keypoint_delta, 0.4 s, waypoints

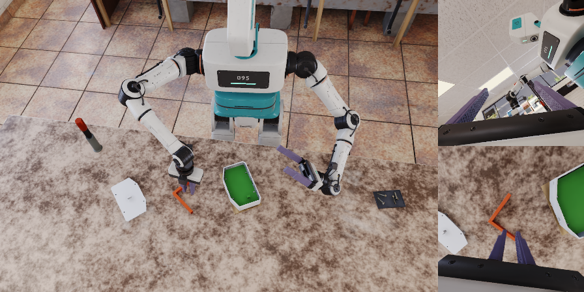R -224 1308 619, -7 100 -5, 95 5 -31, 24. L 164 1139 656, -76 -61 20, -7 40 92, 128. Base. Camera 2176, -6 84 54, 100 7 0

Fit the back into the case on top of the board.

R357512510497499510481499481 L500500500 B500500500
